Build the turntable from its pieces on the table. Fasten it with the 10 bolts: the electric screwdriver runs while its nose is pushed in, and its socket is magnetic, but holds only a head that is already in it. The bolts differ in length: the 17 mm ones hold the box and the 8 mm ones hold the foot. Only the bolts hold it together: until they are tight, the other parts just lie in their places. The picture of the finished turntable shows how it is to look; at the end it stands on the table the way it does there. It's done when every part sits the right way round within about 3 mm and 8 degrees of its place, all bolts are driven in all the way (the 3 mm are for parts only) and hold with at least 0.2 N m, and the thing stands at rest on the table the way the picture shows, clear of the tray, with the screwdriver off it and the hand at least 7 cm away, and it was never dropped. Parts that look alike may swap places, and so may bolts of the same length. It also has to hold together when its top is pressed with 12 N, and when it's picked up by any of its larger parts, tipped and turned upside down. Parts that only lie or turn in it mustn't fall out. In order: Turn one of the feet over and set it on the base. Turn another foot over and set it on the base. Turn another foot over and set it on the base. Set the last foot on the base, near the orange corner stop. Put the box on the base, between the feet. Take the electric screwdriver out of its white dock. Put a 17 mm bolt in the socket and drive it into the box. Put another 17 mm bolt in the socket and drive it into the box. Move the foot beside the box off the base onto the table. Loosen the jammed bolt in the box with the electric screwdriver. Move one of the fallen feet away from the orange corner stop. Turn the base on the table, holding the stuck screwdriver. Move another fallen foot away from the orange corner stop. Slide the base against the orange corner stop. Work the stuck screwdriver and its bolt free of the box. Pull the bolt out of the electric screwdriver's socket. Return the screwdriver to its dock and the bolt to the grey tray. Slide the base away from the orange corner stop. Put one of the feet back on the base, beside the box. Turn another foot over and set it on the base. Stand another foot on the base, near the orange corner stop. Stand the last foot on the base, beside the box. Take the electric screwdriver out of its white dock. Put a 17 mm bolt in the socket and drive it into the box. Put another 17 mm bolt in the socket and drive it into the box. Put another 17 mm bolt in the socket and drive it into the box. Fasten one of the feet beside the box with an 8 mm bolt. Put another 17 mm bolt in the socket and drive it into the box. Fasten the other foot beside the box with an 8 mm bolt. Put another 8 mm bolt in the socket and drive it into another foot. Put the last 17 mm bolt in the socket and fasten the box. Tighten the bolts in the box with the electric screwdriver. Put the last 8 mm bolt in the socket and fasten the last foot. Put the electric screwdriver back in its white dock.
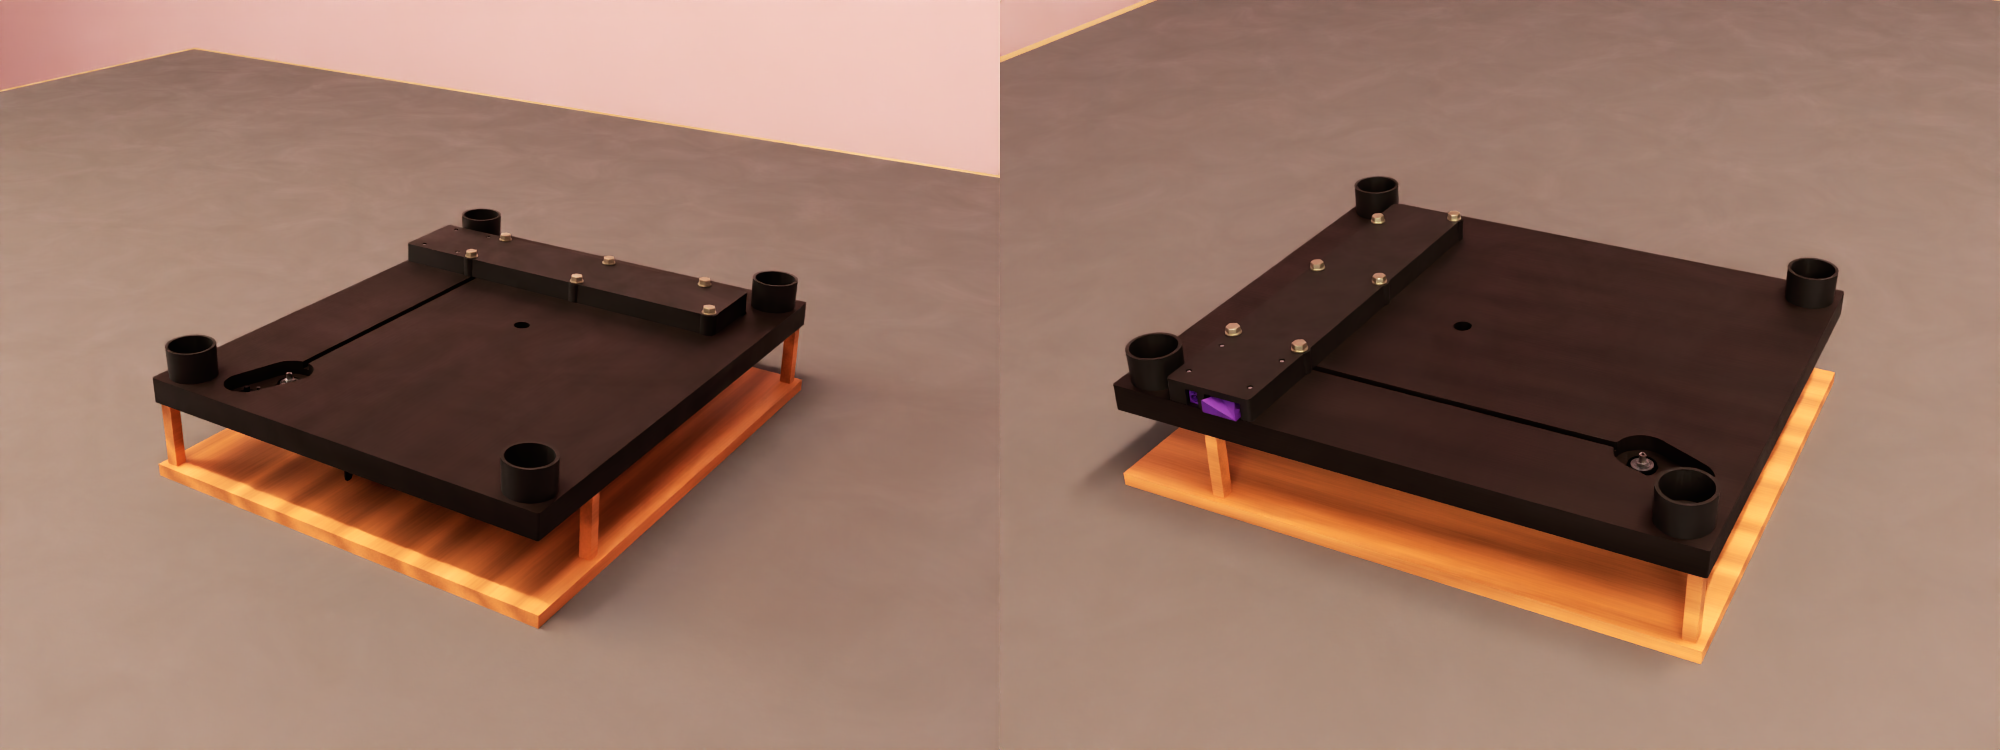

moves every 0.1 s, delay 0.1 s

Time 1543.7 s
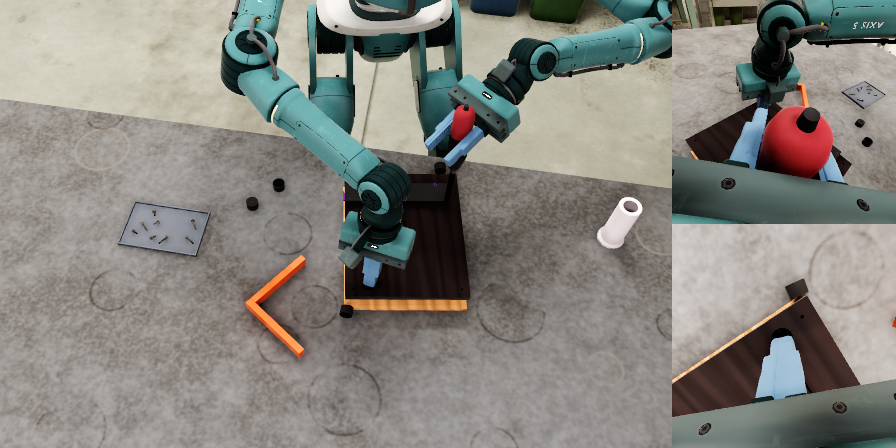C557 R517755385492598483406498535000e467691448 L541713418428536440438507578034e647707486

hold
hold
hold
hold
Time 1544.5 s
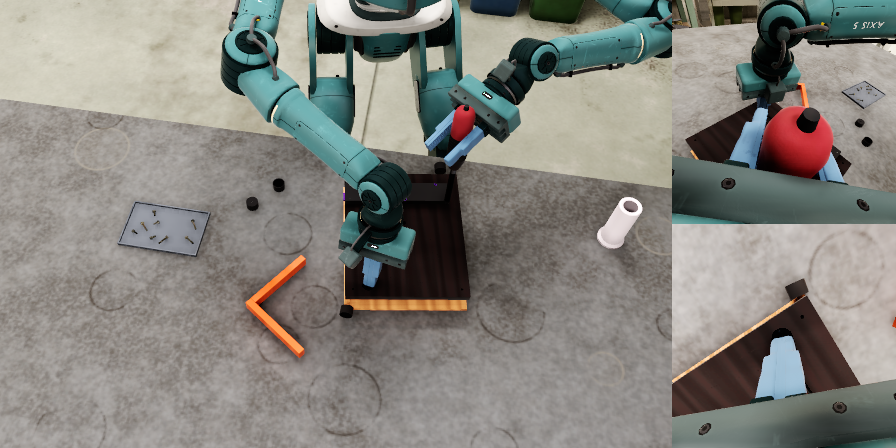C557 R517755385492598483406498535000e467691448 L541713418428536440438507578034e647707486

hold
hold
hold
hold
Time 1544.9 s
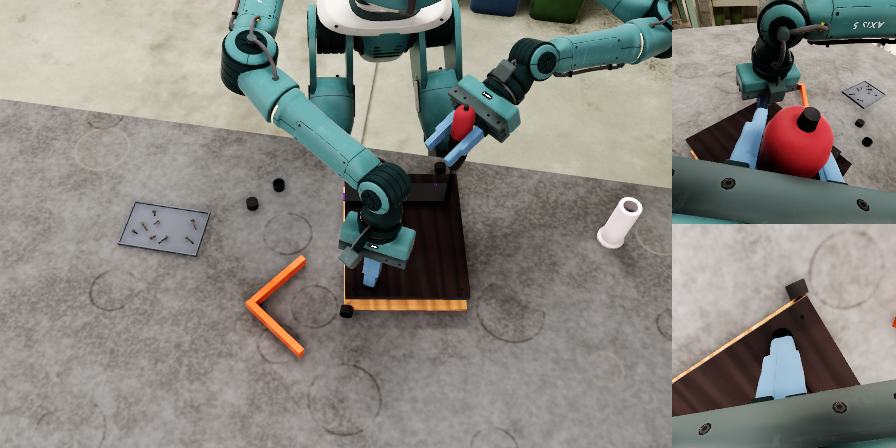C557 R517755385492598483406498535000e467691448 L541713418428536440438507578033e647707486

hold
hold
hold
hold
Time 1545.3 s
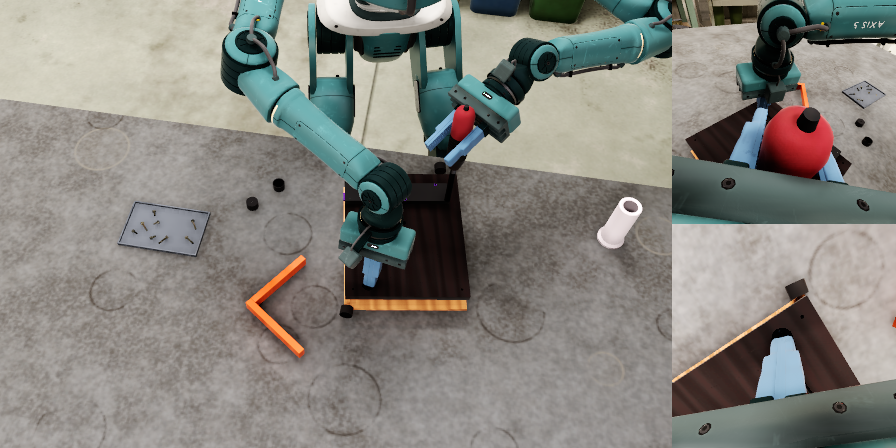C557 R517755385492598483406498535000e467691448 L541713418428536440438507578034e647707486

hold
hold
hold
hold
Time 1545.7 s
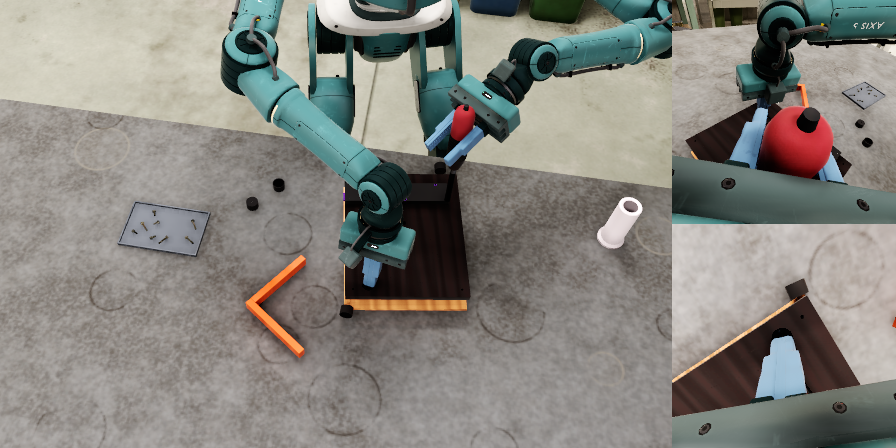C557 R517755385492598483406498535000e467691448 L541713418428535440438507578033e647707486

hold
hold
hold
hold
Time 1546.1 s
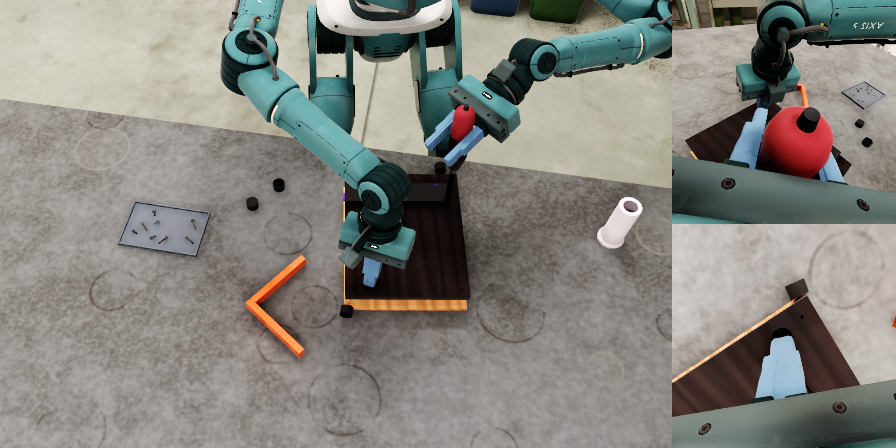C557 R517755385492598483406498535000e467691448 L541713418428535440438507578034e647707486

hold
hold
hold
L500502501
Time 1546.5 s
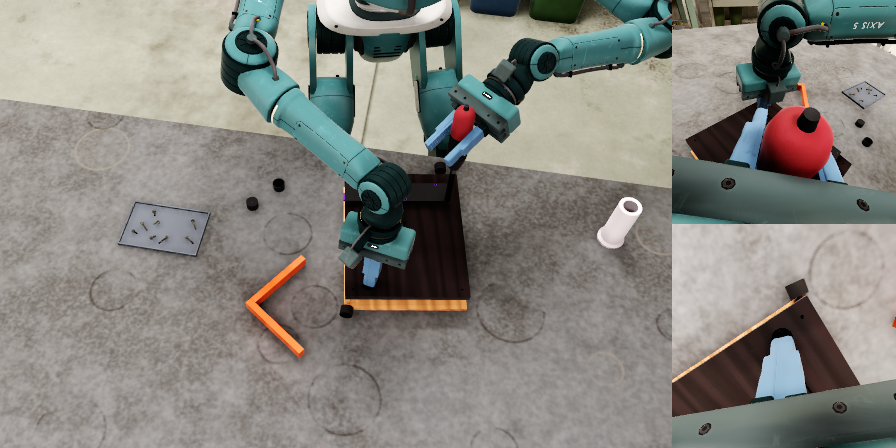C557 R517755385492598483406498535000e467691448 L541713418428535440438507578034e647707486

hold
hold
L500501500
hold
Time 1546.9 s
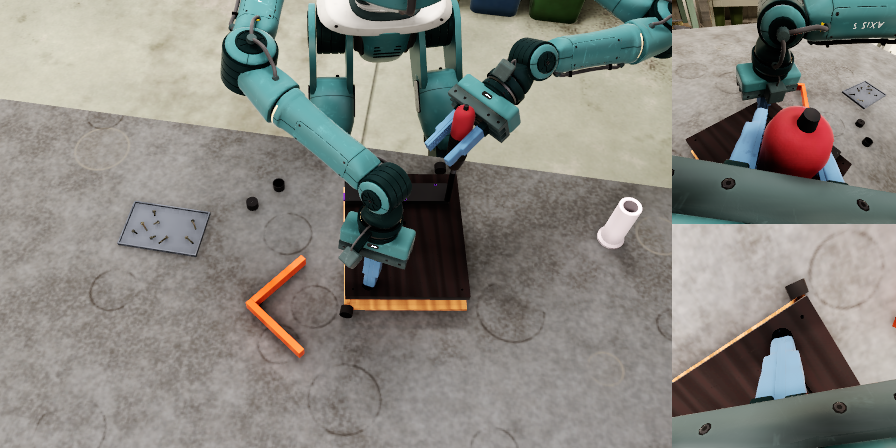C557 R517755385492598483406498535000e467691448 L541713418428535440438507578034e647707486

hold
L500501501
hold
hold
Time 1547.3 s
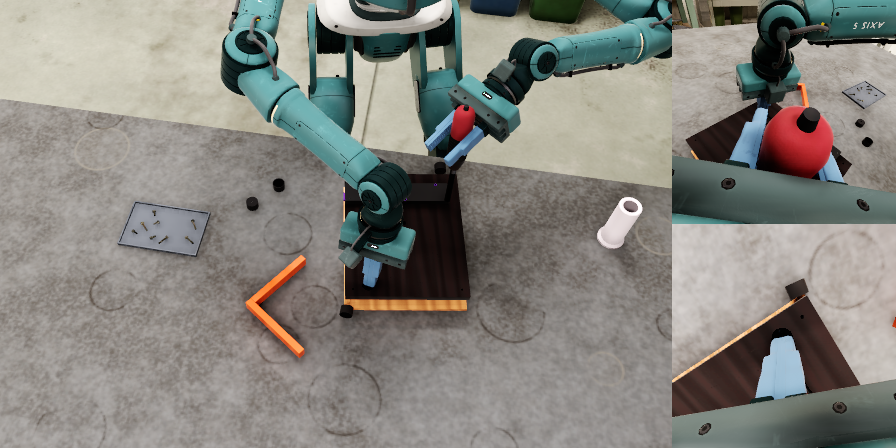C557 R517755385492598483406498535000e467691448 L541713418428536440438507578034e647707486

hold
hold
hold
hold
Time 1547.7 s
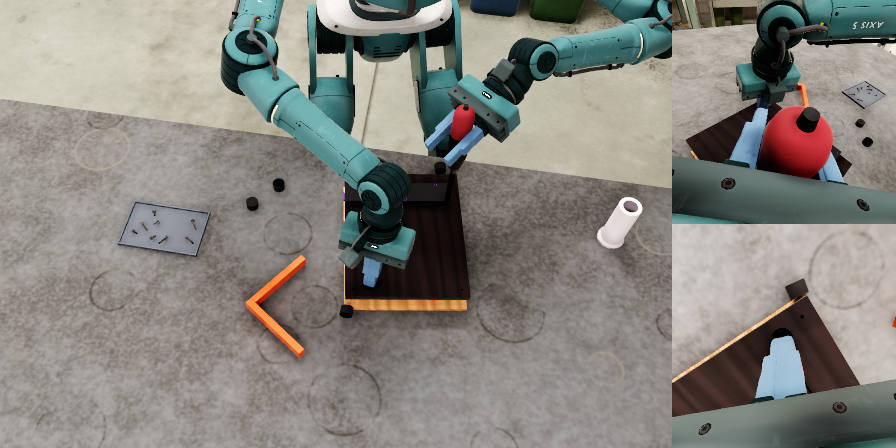C557 R517755385492598483406498535000e467691448 L541713418428535440438508578034e647707486

hold
hold
hold
hold
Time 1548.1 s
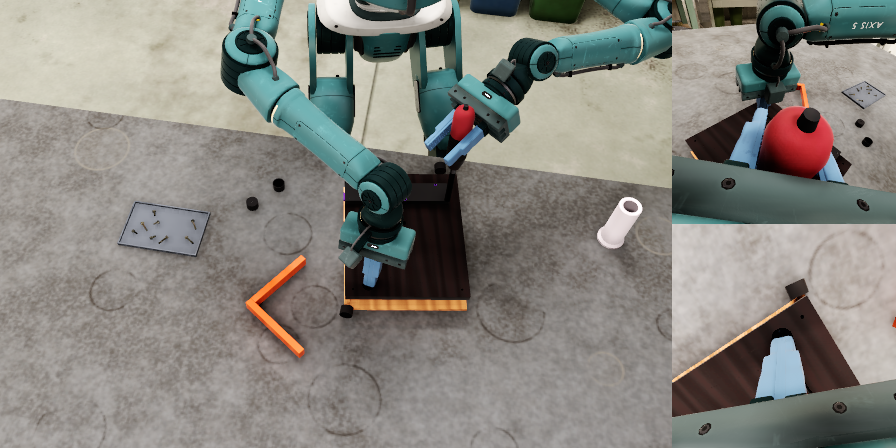C557 R517755385492598483406498535000e467691448 L541713418428536440438507578033e647707486

hold
hold
hold
hold
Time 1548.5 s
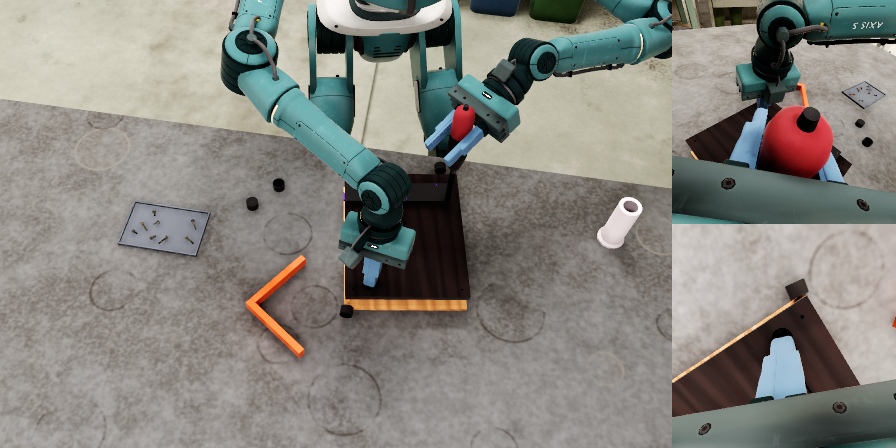C557 R517755385492598483406498535000e467691448 L541713418428535440438508578034e647707486

hold
hold
hold
hold
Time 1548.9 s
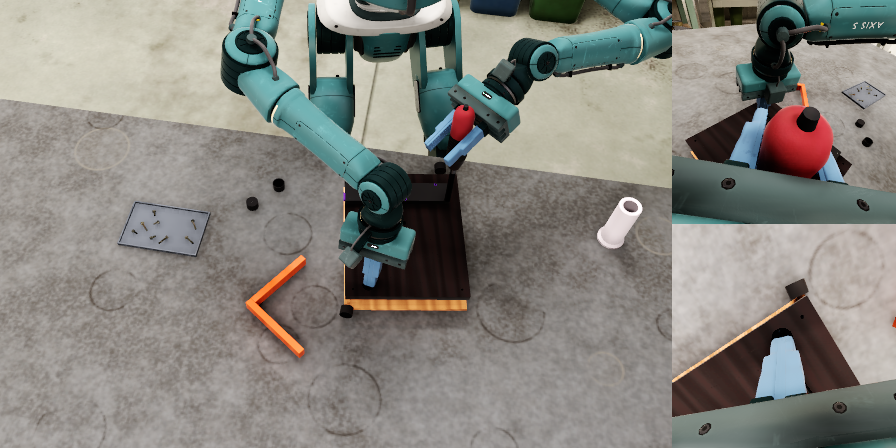C557 R517755385492598483406498535000e467691448 L541713418428535440438507578034e647707486

hold
hold
hold
hold
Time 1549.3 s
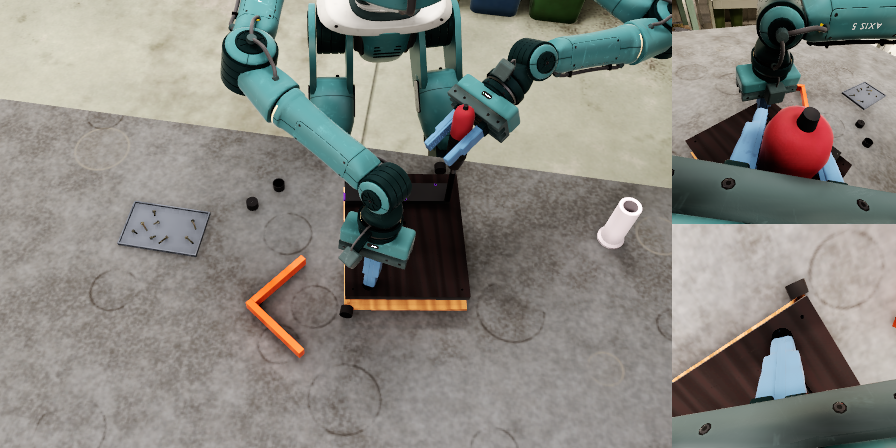C557 R517755385492598483406498535000e467691448 L541713418428535440438507578034e647707486

hold
hold
hold
hold
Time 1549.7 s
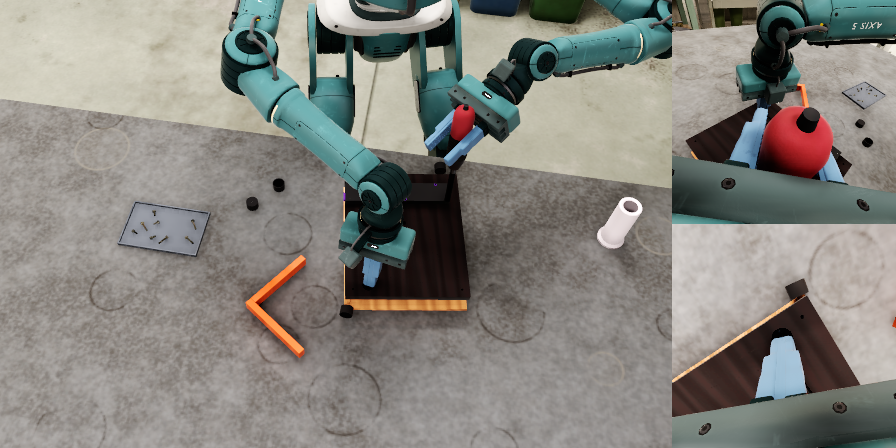C557 R517755385492598483406498535000e467691448 L541713419428535440438507578034e647707486

hold
hold
hold
hold
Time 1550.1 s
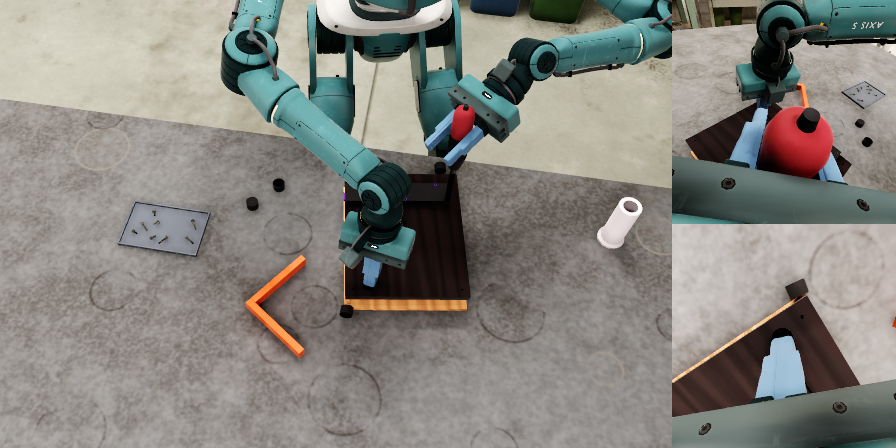C557 R517755385492598483406498535000e467691448 L541713418428536440438507578034e647707486

hold
hold
hold
hold
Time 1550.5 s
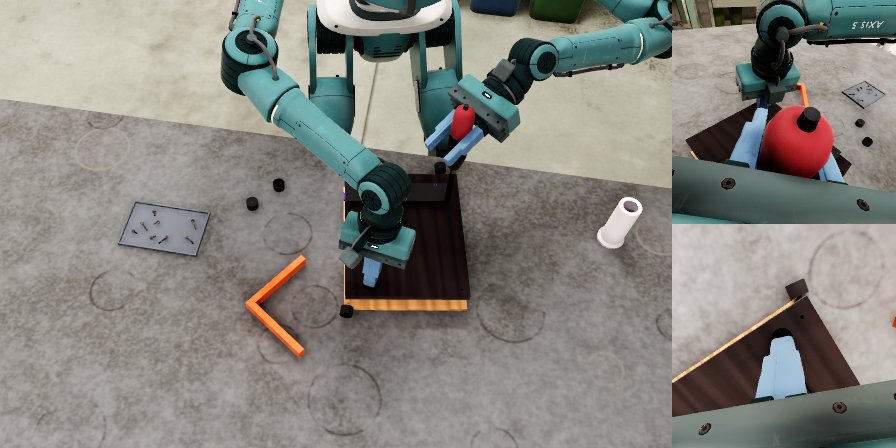C557 R517755385492598483406498535000e467691448 L541713419428535440438508578034e647707486

hold
hold
hold
hold
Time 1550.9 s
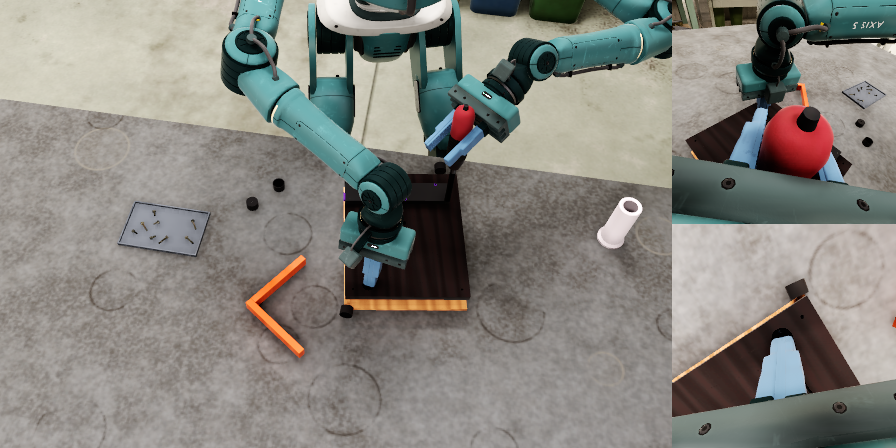C557 R517755385492598483406498535000e467691448 L541713418428536440438507578034e647707486

hold
hold
hold
hold
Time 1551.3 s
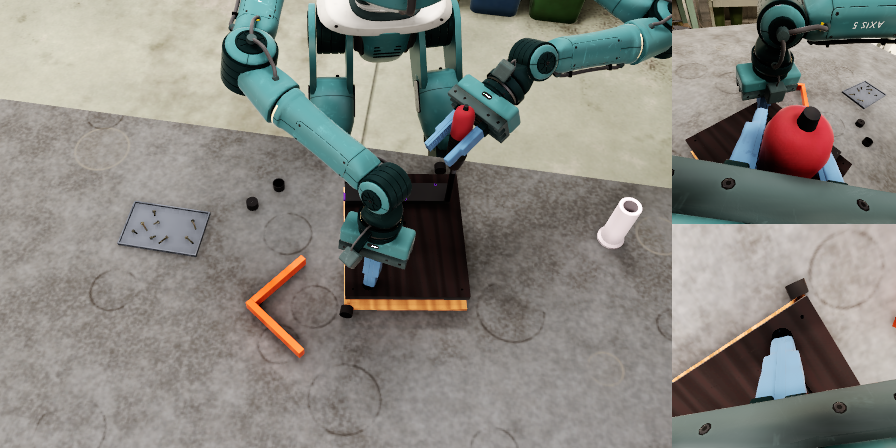C557 R517755385492598483406498535000e467691448 L541713418428535440438507578034e647707486

hold
hold
hold
hold
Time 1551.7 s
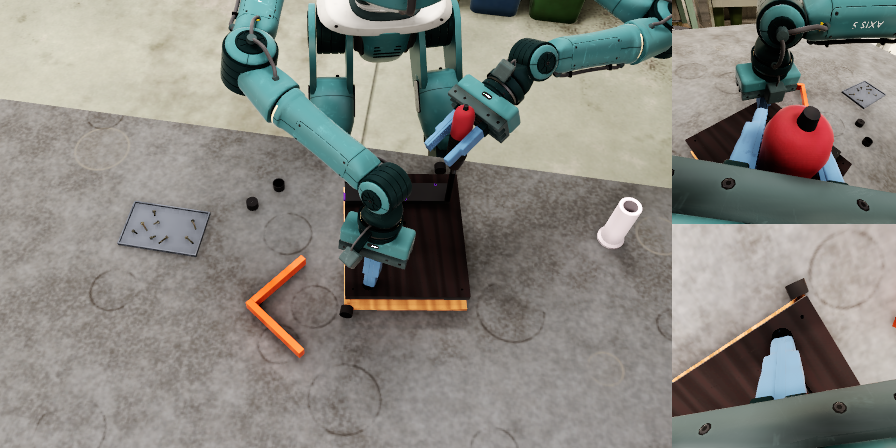C557 R517755385492598483406498535000e467691448 L541713418428536440438507578034e647707486

hold
hold
hold
hold
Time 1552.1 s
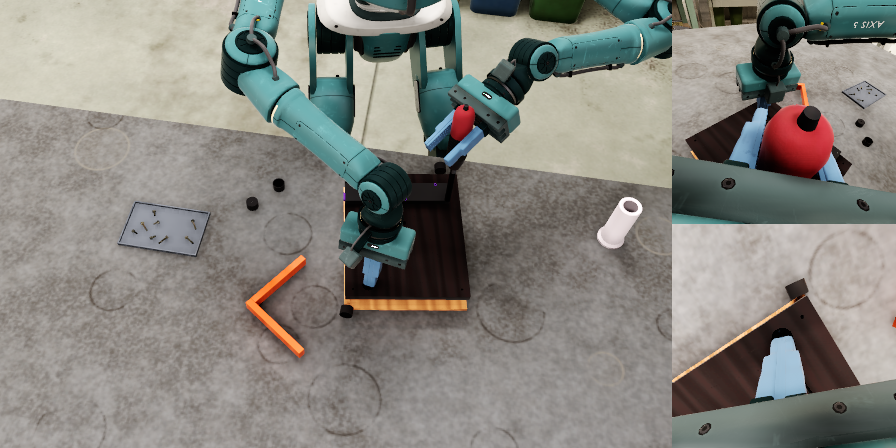C557 R517755385492598483406498535000e467691448 L541713418428535440438507578034e647707486

hold
hold
hold
hold
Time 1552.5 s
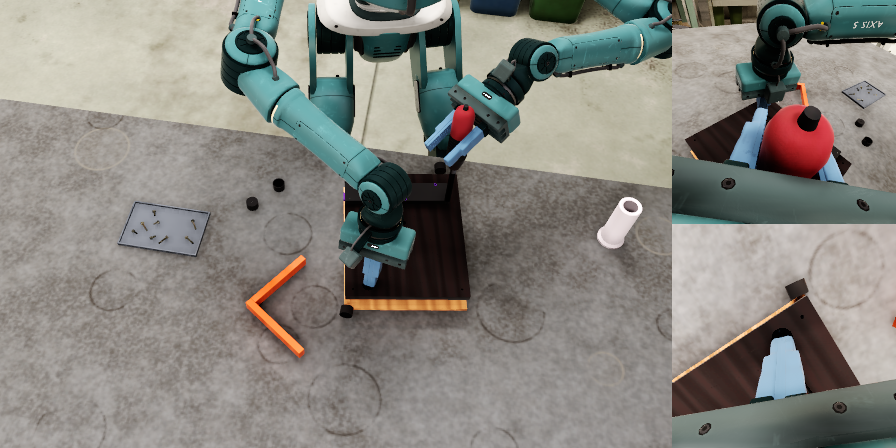C557 R517755385492598483406498535000e467691448 L541714418428536440438507578034e647707486

hold
hold
hold
hold
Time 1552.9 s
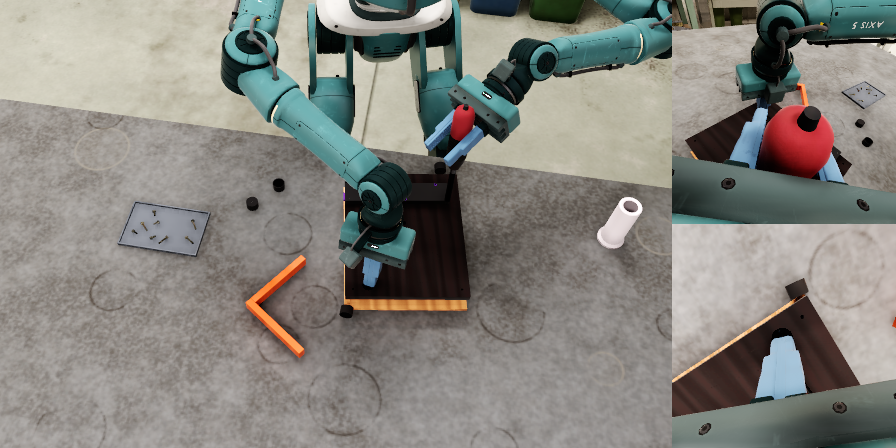C557 R517755385492598483406498535000e467691448 L541713418428535440438507578034e647707486

hold
hold
hold
hold
